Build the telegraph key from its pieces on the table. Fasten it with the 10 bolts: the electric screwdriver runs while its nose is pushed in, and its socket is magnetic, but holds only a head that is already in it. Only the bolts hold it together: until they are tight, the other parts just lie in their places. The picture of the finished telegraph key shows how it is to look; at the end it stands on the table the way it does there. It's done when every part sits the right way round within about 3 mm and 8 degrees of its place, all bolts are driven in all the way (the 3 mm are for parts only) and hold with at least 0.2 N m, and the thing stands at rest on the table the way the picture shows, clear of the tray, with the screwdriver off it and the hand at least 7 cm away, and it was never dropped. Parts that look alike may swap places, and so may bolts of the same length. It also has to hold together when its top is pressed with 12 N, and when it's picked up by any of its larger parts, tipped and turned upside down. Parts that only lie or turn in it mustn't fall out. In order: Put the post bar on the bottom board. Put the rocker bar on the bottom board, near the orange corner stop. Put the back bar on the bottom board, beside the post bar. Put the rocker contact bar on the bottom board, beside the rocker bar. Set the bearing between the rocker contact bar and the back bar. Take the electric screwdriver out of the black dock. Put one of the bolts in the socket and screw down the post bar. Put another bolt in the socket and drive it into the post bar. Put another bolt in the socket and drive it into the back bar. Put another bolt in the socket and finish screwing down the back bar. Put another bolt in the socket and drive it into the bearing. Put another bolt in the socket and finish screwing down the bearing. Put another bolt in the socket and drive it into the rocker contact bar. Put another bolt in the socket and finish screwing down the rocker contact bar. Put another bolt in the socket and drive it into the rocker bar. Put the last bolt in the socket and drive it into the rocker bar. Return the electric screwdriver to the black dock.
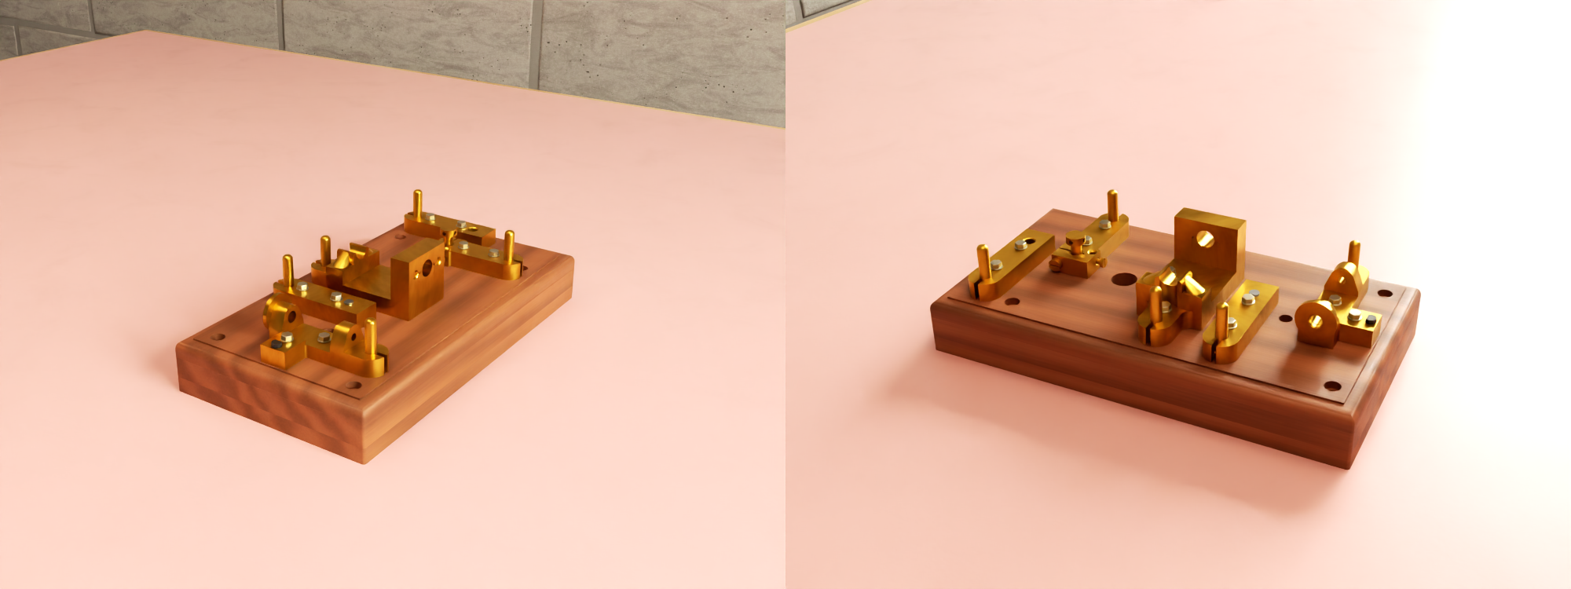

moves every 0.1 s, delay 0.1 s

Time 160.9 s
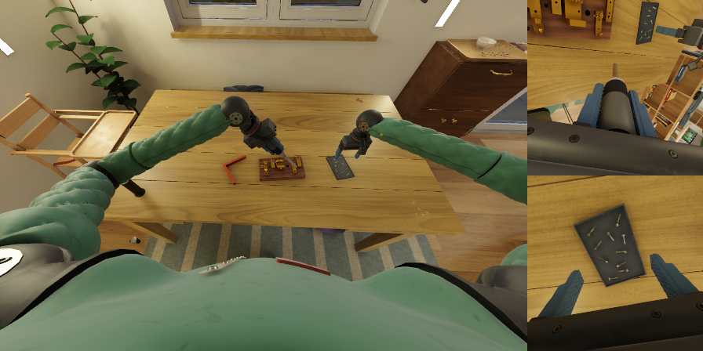C558 R598667384499600500400499495090e676589286 L520626362566575496575434497031e368623330

L545502501501500494500
L536506500500500496500
L524509500500500497500
L515509500
L506506499
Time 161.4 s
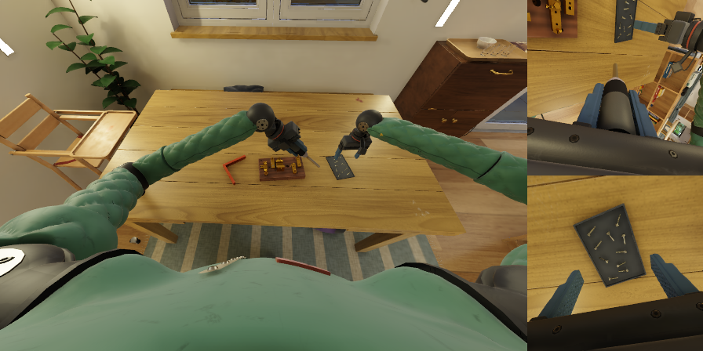C558 R598667384499600500400499495090e675589286 L537630362571570496570429497031e382630333

hold
hold
L499498499
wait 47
R499498499500500500487
R499500498500497500500
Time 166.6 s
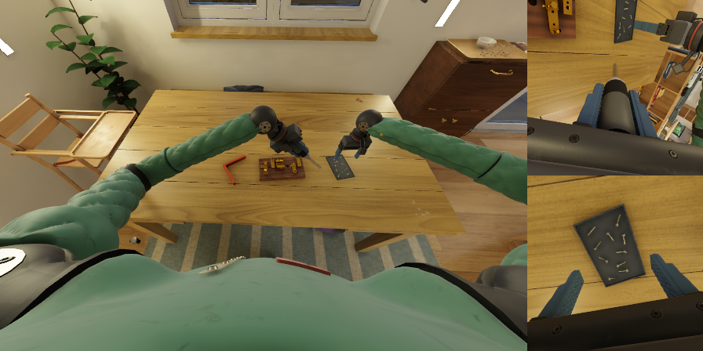C558 R598667384499600500400499495090e676589286 L538631363571570496570429497031e383631333

R499503496500492500460
R499509493500485500460
R500514491500478499460
R500519490500478499500
R500523492501482500500
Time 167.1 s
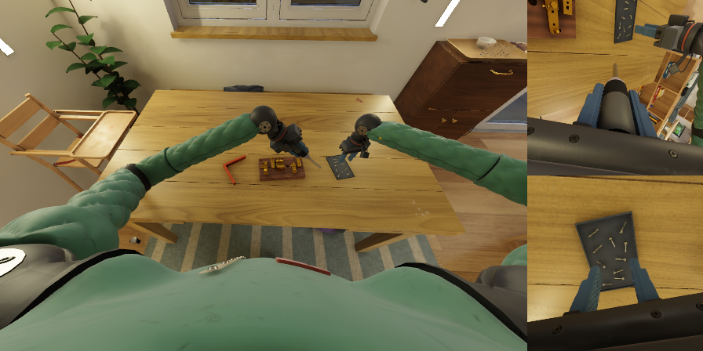C558 R598672381500600499405500469027e676590285 L538631363571570496570429497031e383631333

R500522495501488500500
R500516497
R500508498
R500501499500500500500
R499498500
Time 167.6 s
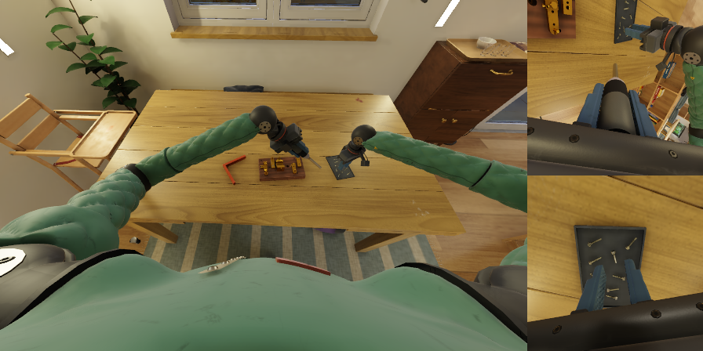C558 R599681379500600500410500456027e675592284 L538631363571570496570429497031e383631333

hold
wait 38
R499498499500500500483
R499500499
R499503499
R499504498500501500500
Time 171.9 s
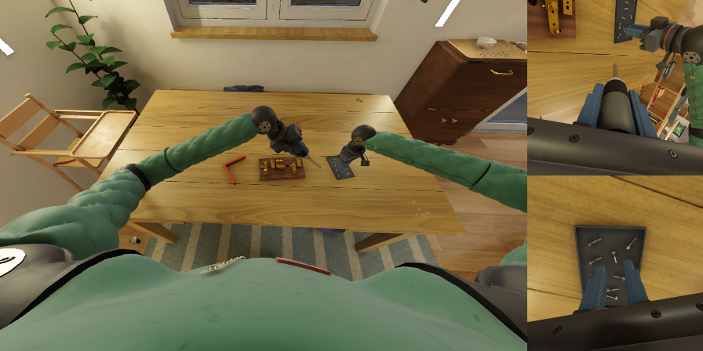C558 R599682380500600500410499456009e675592284 L538631363571570496570429497031e383631333

R499504498
R499504498
R499504499500501499500
R499504499
R499504499500500500500
